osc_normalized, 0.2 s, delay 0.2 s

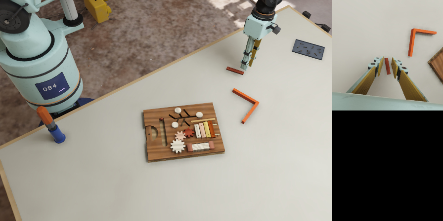R 502 811 73, 11 -16 -98, 24 -95 19, 32. Base. Camera 1094 -7 1103, -47 29 -83, 54 84 -1

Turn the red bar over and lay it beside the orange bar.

[0.011, -0.002, -0.049, 0.082, 0.061, 0.155, 0.63, 0.000, 0.000, 0.000]
